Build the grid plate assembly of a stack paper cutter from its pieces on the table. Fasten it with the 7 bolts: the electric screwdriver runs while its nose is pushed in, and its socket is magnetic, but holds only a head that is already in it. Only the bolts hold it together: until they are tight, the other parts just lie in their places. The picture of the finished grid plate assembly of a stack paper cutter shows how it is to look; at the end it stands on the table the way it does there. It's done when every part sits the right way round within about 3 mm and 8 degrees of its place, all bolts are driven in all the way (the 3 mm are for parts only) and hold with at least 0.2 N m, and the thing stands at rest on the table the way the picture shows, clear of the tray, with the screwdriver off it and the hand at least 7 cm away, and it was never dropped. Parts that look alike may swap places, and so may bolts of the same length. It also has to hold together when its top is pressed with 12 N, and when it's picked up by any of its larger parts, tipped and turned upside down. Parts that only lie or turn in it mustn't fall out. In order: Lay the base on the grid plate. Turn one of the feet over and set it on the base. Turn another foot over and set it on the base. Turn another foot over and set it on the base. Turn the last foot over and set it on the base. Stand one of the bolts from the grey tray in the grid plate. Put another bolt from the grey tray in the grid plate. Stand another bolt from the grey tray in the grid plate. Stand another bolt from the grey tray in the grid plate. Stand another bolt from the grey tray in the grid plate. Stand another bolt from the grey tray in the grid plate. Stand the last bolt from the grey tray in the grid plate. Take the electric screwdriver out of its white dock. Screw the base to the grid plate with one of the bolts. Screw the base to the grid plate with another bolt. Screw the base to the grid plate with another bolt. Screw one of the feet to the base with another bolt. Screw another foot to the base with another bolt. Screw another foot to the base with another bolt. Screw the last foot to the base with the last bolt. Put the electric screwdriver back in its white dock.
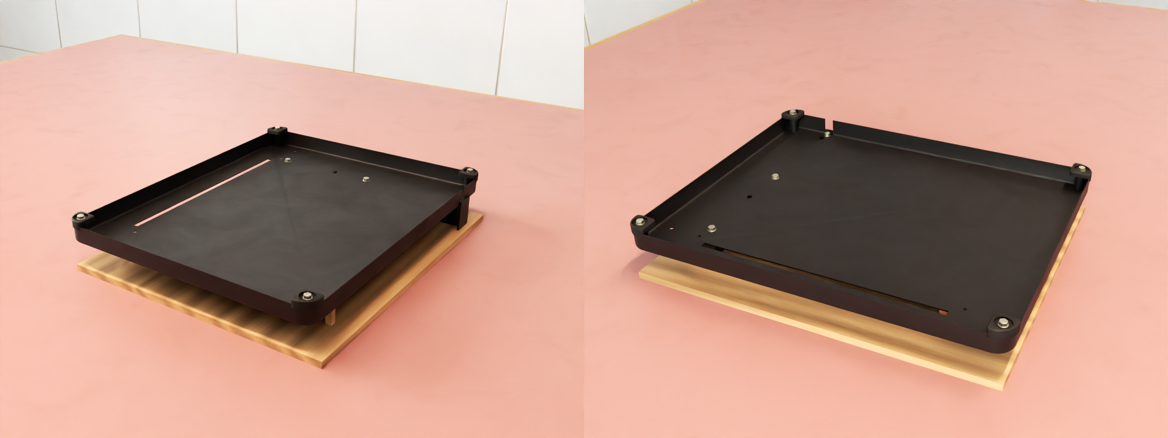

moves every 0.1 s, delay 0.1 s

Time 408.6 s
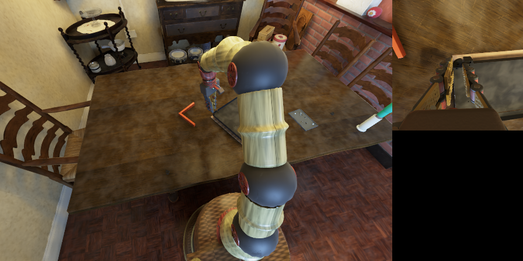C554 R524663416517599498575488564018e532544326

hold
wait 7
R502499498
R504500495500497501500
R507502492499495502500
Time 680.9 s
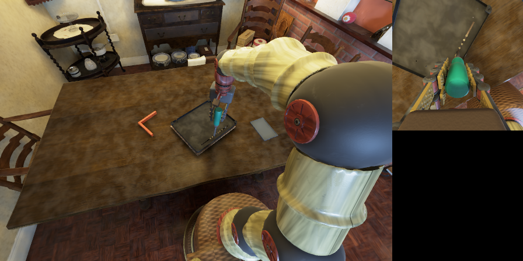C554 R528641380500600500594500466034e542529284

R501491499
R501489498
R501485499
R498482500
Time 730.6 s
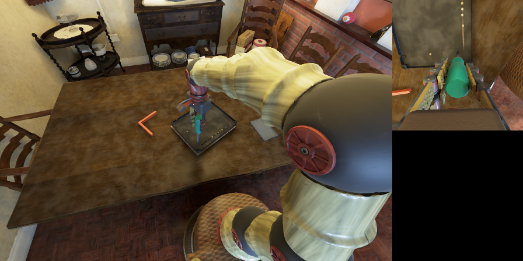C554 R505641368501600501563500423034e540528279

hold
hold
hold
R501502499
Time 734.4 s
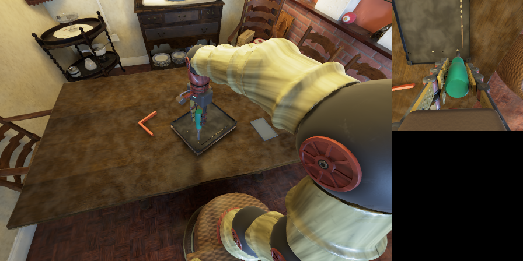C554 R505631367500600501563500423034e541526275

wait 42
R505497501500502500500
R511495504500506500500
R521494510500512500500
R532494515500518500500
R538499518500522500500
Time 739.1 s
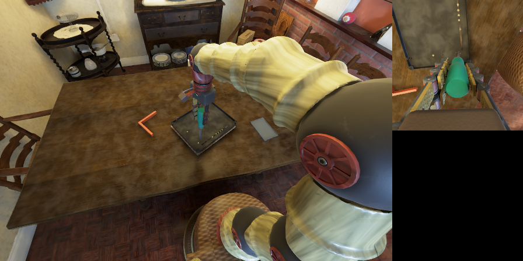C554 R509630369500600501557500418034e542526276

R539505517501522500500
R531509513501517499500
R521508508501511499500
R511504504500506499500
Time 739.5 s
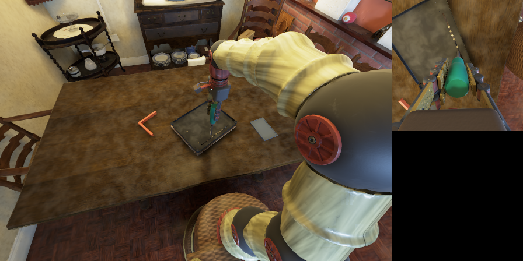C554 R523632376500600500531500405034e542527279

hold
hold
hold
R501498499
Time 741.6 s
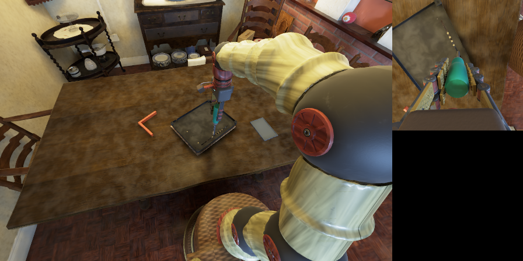C554 R526634377501600500526500403034e542527281

R498512499500501500500
hold
hold
hold
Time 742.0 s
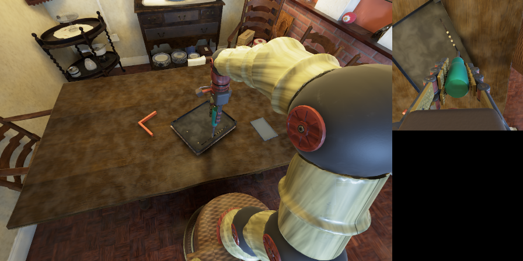C554 R525639377501600501525500403034e542528282

hold
hold
hold
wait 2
R501500499
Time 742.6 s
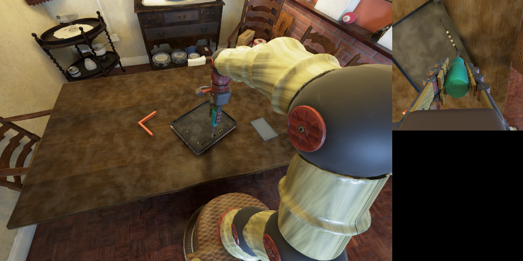C554 R525638377501600501525500403034e542528282

R500503499
R500505499
hold
R501499499
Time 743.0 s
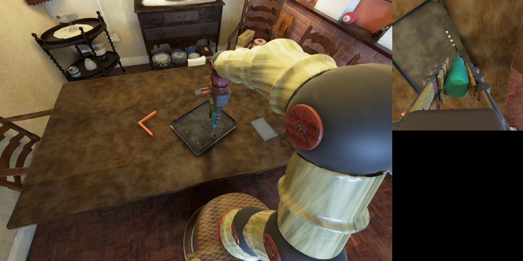C554 R525641377501600501525500403034e542528283

hold
hold
hold
hold
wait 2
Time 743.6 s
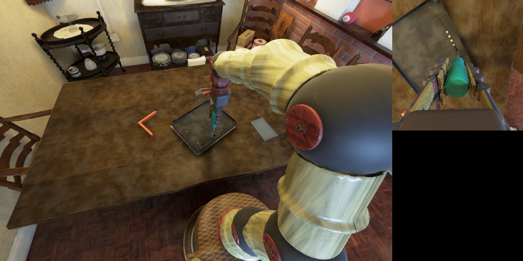C554 R525641377501600501525500403034e542528283

hold
R501496499
R501495499
R501493499
R501491499
R501486499
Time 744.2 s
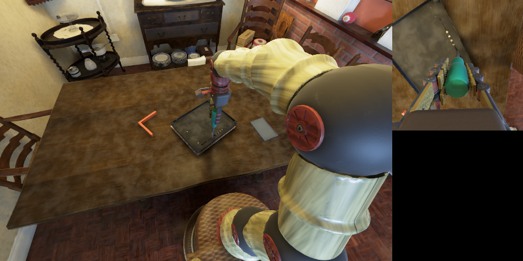C554 R525640377501600501525500403034e542528282

R499483500
R494479503
R486478508
R475481515500499500500
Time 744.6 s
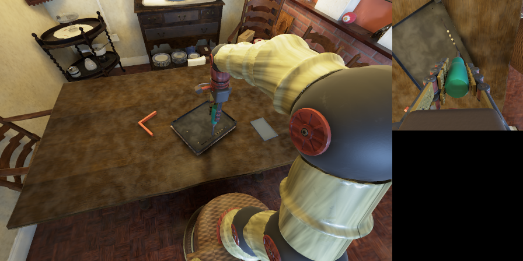C554 R523634378501600501525501403034e542527281

R466487520
R460491524500499501500
R457494524
R457495524
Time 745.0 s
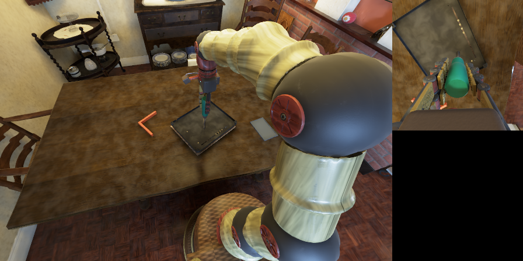C554 R511628385502600500526500403034e538529289

R458496524
R457497525
R457501525
R459505524501501501500
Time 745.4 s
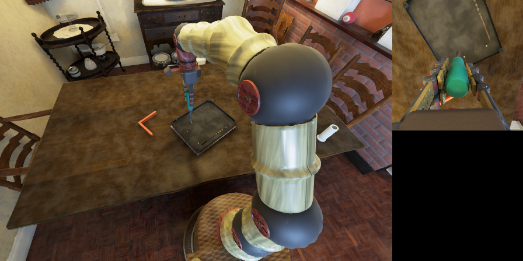C554 R493628395501600500526500403034e530533301

R464508521
R474507515501501501500
R484505509
R494501503
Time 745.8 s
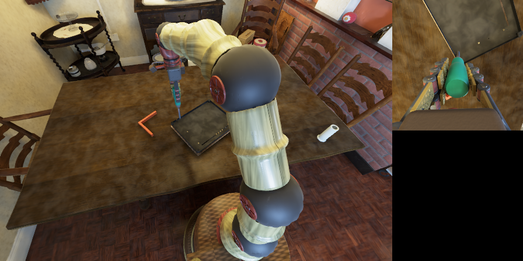C554 R477631404501600500525500403034e522538311

hold
hold
hold
hold
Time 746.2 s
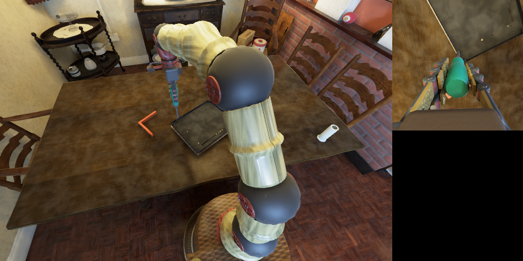C554 R475632405500600501525501403034e521539313

R501498500
hold
hold
hold
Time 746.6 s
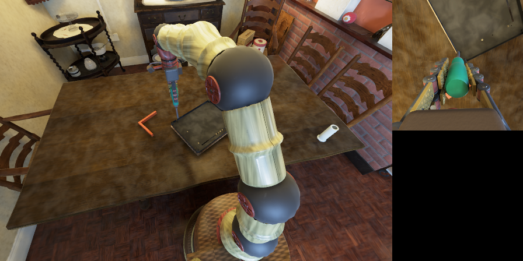C554 R475632405501600501525501403034e521539313

hold
hold
hold
R501498499
R499503498
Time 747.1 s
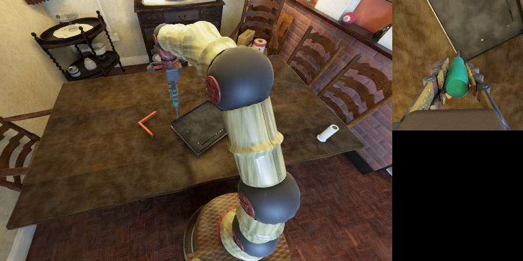C554 R475632405501600501525501403034e521539313

R496510497
R495512497
hold
hold
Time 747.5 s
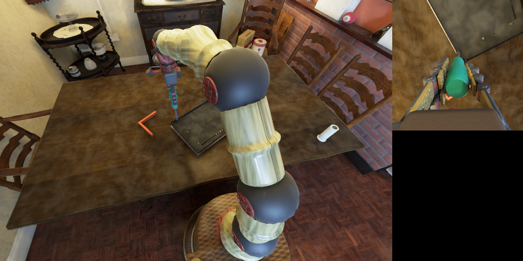C554 R474637404501600501525501403034e520540313

hold
hold
hold
hold
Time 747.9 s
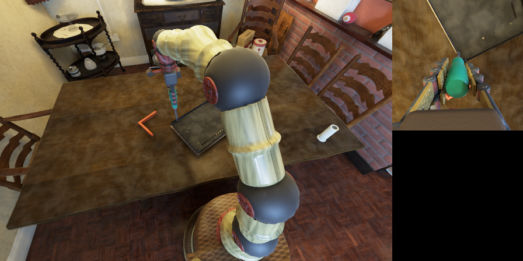C554 R474637404500600501525501403034e520540313

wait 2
R501499499
R501503499
R501505499
hold
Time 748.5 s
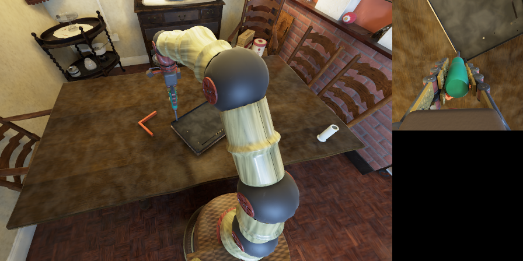C554 R474638404500600501525501403034e520540314

hold
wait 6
R502500499
R502497499
R502494499
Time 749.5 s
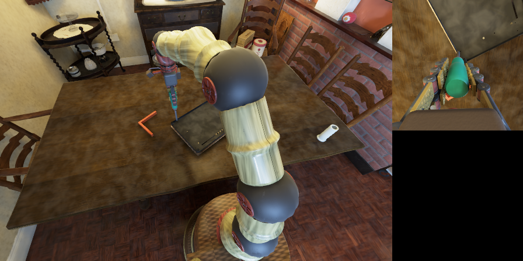C554 R473638405500600501525501403034e520541314

hold
hold
hold
hold
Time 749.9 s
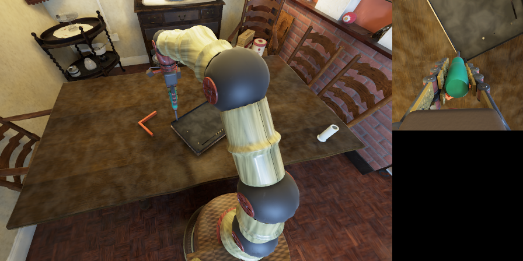C554 R474637404501600501525501403034e520540313

hold
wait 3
R501498499
R501501499
R501504499
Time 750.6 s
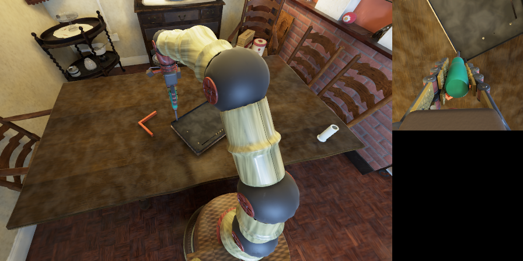C554 R474637404500600501525501403034e520540313

hold
hold
hold
hold
hold
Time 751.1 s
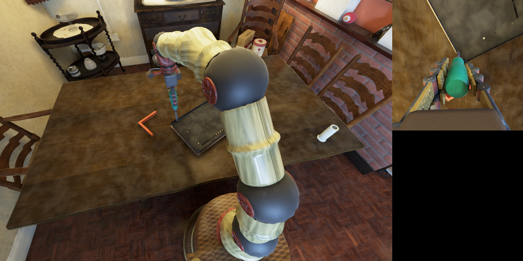C554 R474639404500600501525501403034e520541314

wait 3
R501498499
R501500499
R502502499
R502502499
hold
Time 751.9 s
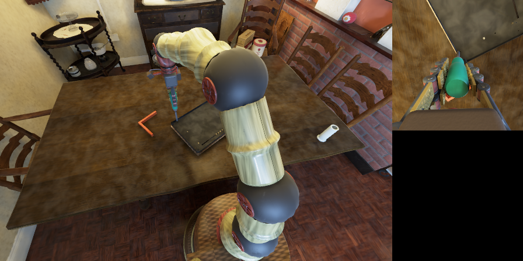C554 R474640404501600501525501403034e520541314

hold
hold
hold
hold
hold
hold
hold
hold
R501500499
hold
R501501499
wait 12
R501501499
hold
R501502499
hold
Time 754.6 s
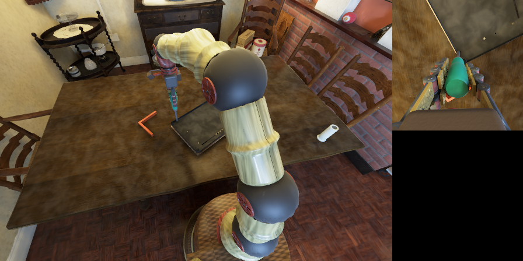C554 R474640405501600501525501403034e519541314

hold
hold
R502502499
hold
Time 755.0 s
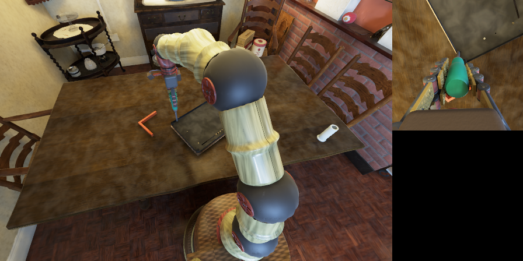C554 R473640405501600501525501403034e519541315

hold
hold
R501502499
hold
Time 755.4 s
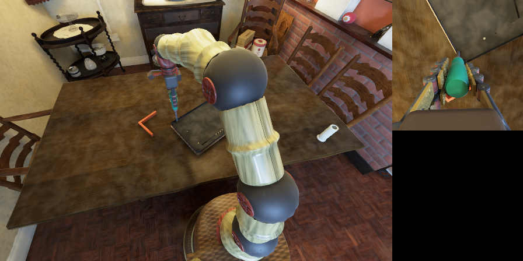C554 R474640405500600501525501403034e520541315

hold
hold
R501502499
hold
